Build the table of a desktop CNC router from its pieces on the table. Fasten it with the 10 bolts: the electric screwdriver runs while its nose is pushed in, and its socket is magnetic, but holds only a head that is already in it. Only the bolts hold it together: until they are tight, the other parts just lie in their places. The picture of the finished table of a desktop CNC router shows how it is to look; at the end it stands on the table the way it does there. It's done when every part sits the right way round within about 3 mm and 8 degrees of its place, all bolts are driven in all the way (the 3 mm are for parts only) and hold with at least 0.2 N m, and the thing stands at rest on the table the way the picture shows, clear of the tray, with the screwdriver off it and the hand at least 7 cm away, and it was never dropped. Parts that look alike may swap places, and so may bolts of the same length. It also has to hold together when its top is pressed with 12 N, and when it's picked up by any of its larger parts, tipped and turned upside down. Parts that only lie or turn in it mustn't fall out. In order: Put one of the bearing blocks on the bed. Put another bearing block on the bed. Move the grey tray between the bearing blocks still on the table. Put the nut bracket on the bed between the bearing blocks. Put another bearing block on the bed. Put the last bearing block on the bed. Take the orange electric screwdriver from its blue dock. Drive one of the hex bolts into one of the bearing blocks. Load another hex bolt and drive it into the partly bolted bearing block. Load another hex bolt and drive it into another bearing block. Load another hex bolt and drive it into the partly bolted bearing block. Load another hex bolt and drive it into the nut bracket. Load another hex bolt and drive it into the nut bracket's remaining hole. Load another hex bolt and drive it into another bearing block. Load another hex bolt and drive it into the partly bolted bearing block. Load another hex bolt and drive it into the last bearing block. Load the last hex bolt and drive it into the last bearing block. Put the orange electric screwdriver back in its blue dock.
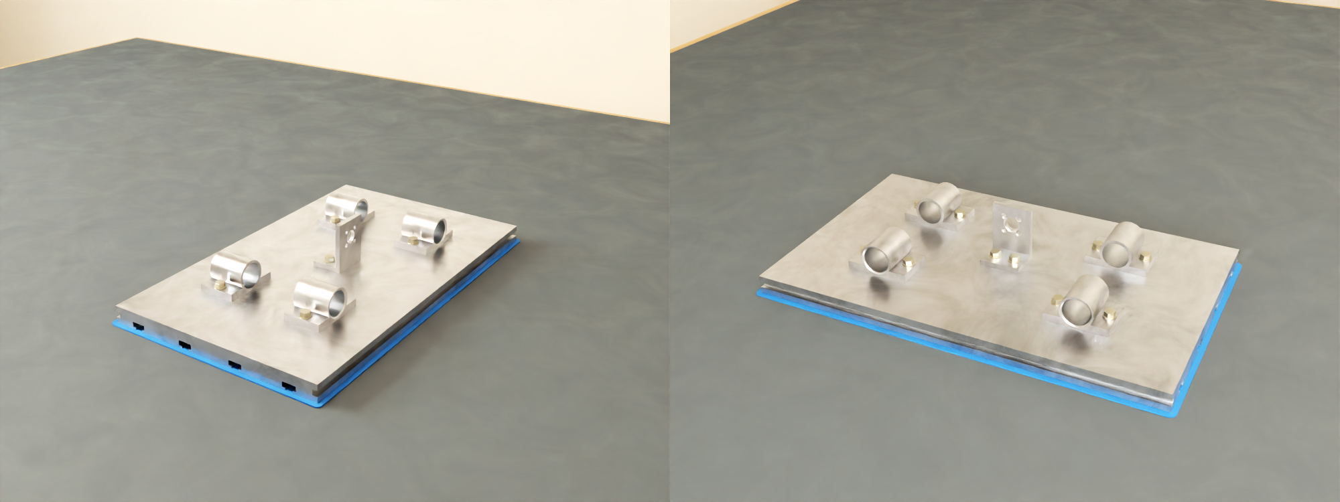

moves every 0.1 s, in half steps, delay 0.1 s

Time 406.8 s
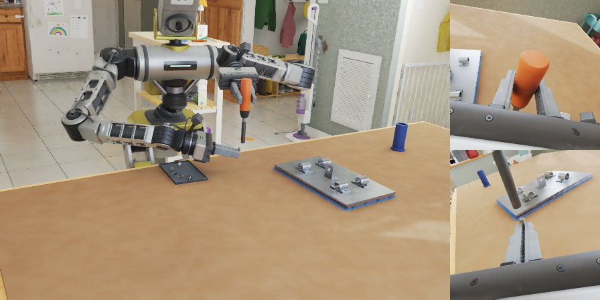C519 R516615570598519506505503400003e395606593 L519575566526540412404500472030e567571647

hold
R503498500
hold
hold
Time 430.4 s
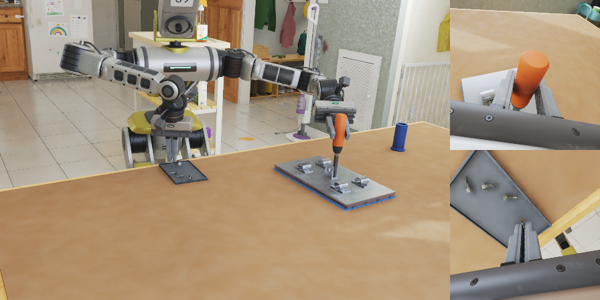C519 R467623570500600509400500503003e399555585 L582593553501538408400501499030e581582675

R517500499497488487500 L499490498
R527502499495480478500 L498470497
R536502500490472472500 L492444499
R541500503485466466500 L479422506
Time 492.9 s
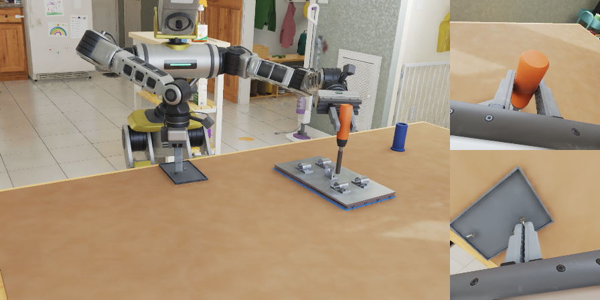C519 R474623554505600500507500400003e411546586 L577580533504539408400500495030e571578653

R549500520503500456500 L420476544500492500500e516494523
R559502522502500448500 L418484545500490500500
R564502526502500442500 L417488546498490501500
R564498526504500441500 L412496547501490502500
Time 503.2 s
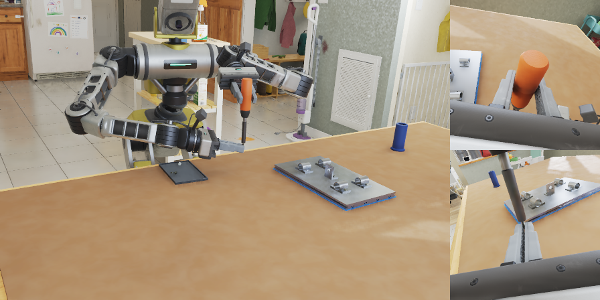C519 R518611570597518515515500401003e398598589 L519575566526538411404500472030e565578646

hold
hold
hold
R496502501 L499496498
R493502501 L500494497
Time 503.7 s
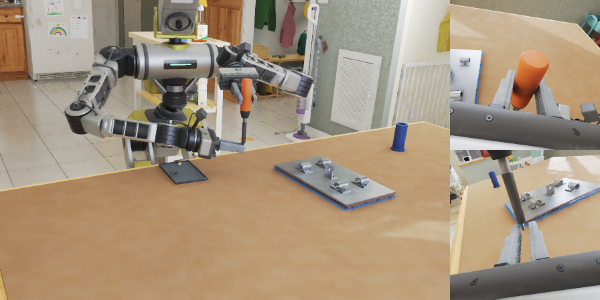C519 R518611570597518515515500401014e398598589 L519575566526539412404500472030e565578646

R489502499 L506486495
R483502498501500502500 L517480492500502500500
R475504497503500510500 L536480481500504500500
R468504495505502522504 L557482472500506500500
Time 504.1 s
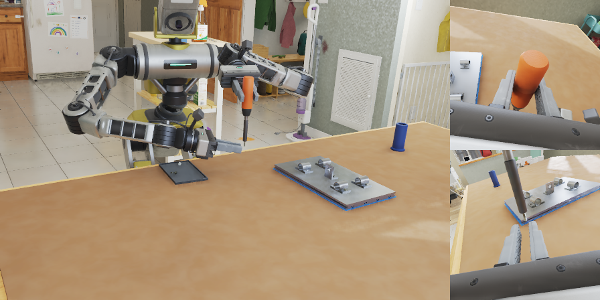C519 R516611570597518515515500401014e396598590 L521573565526539412404500472030e566577646

R457504491507504538500 L577488464500510500500
R449506487510506548497 L588494460498512501500
R442506482510510554500 L593500459498512501500
R440508479511512558500 L593504459499512498500e526496538
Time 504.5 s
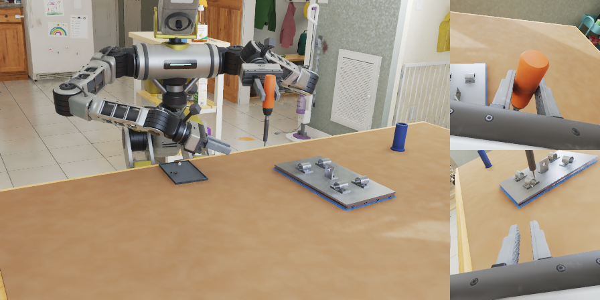C519 R507612568590541514511509401015e390581585 L536570557519539410402500479030e572577654

R440508479511514558500 L593508459499512498500
R441510483509516559500 L593512459500512500500
R439508485506518559500e528418503 L588518460500512500500
R438508483505518557500 L586524460499510498500
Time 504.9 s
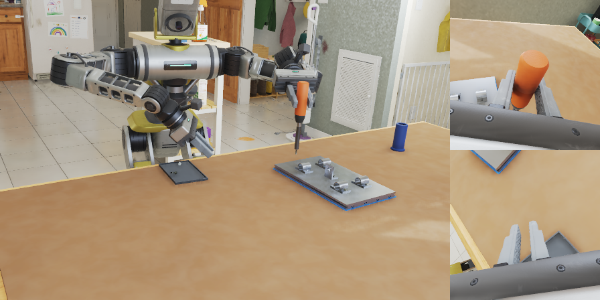C519 R494614564565575510495517402015e391561584 L557572548511539409401500488030e576577661

R438514483502520557500 L583534459499510498500
R441522483501520556500 L575542463500510500500
R446526484498520552500 L560542473500508500500
R456530487497518548500 L539540482500506500500
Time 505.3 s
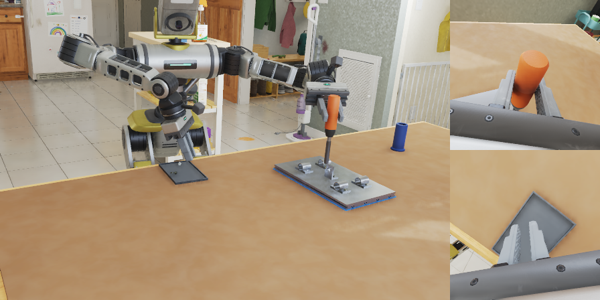C519 R480617560529596504473512404015e399549585 L575579540504539408400500496030e575578660

R468530489496514537500 L518532491
R481530495499508524500 L505522496
R490522500500504513500 L499512498
R498514501 L499510498
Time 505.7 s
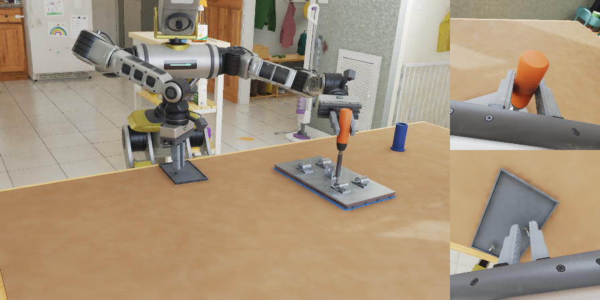C519 R473624558502600500461501408015e408547586 L581586537501539408400500499030e574580658

L499506498
L498506501
L498504501
L501504502
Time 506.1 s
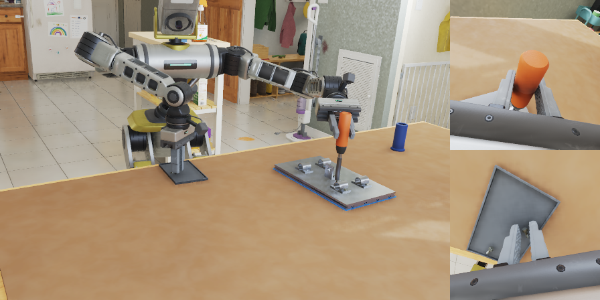C519 R472625558500600500460500408015e410548585 L580588537501539408400500499030e574581658

L500502500
L500502500
hold
hold
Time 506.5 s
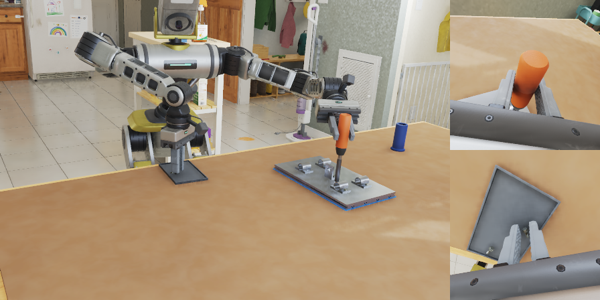C519 R472625558500600500461500408015e410548585 L580589537501539408400500499030e574581658

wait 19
R498502501500498500500 L500502500
R500506503500494500500 L500504500
R500510503500492500500 L500508500
R501512502500492500500 L497514500
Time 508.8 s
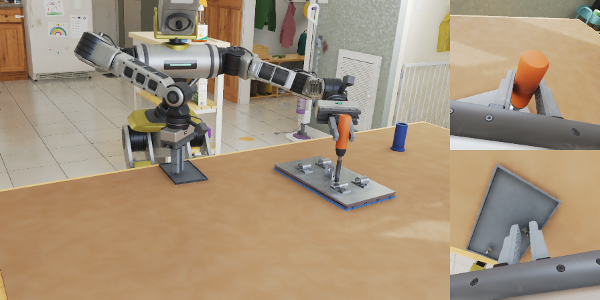C519 R472626558500600500462500407015e409548585 L580590537501539408400500499030e574582658

R500510500 L497516500
R500508500500498500500 L499522498
R502506499 L500524497
R502506499 L499524496
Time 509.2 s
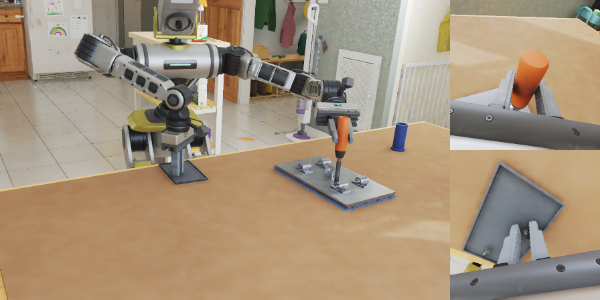C519 R472628558500600500466500406015e410549585 L580591537501538408400500499030e574583658

hold
hold
R502502499500500500493
L500522497
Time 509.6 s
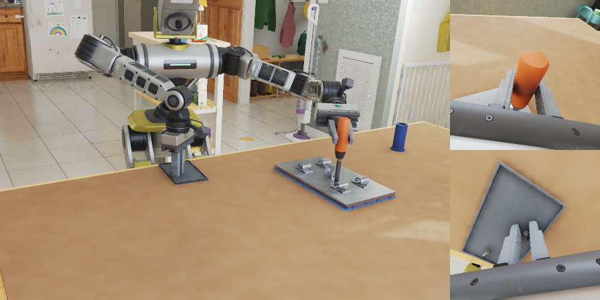C519 R472628558500600500466500406015e410549585 L580591537502538408400500498030e573583658

R500502500500500500497
L499522496
L499522496
hold
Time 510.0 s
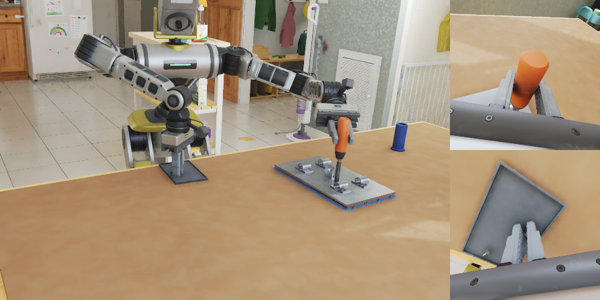C519 R472628559500600500466500406008e410549585 L580592537501538408400500499030e573583658

hold
L500520497
hold
R502498499 L499520498
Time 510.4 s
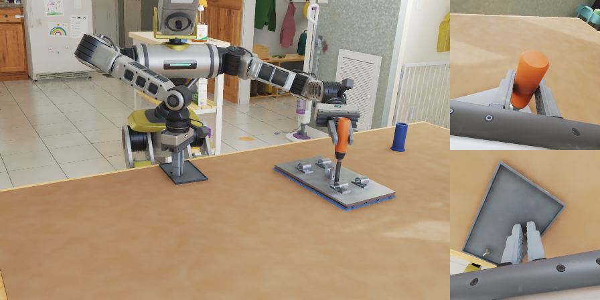C519 R472628559500600500466500406008e410549585 L580592537501538408400500499030e573583658

R502492499
R510488503e508486504
R515488509 L500520497
R519496511
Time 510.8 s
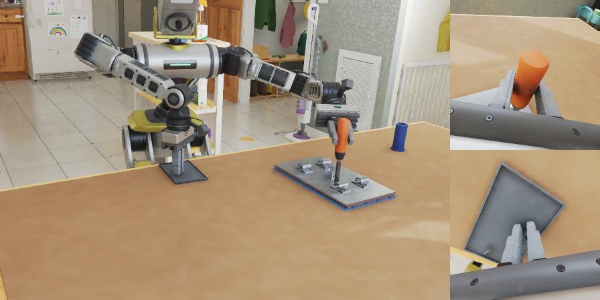C519 R473627559500600500466500406008e410548585 L580592537502538408400500499030e574583659

R519504511
R513510507 L500520497
R505514503 L500520500
R503512500
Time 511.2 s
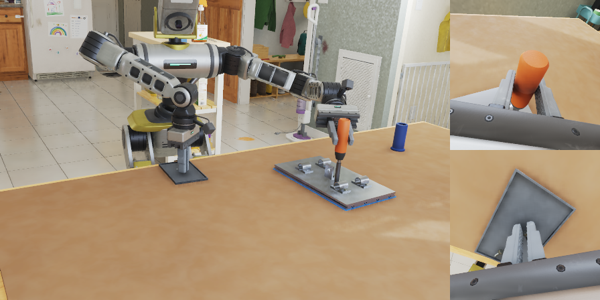C519 R476627561500600500466500406008e413547586 L580592537501538408400500499030e574583659

R503508500500500500507 L499520498
hold
hold
hold
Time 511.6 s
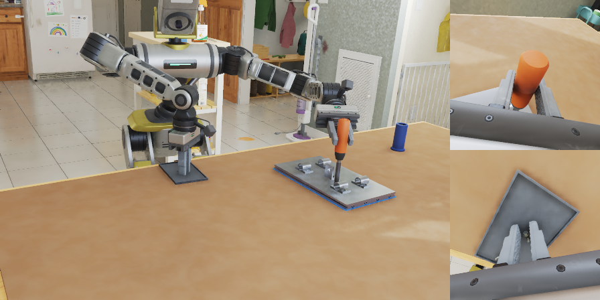C519 R477628561500600500466500406015e414548585 L580592537501538407400500499030e574583659

hold
R502500499 L500520497
R502496499
R497488500
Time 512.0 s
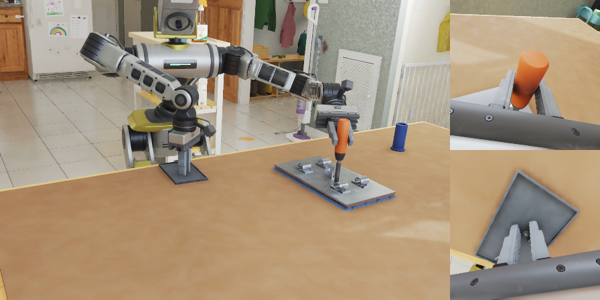C519 R477628561500600500466500406015e414548585 L580593537501538407400500499030e574583659

R492484499500500500497
R483488501500500500507 L498520497
R478492505
R478496505 L499520498
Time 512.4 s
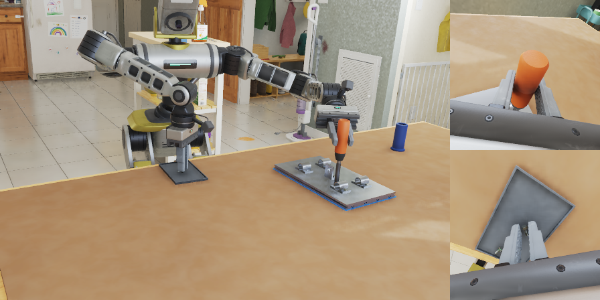C519 R475625562500600500466500406012e411546586 L580593537502538408400500498030e574583659

R485500504
R491500502
L499522498
hold
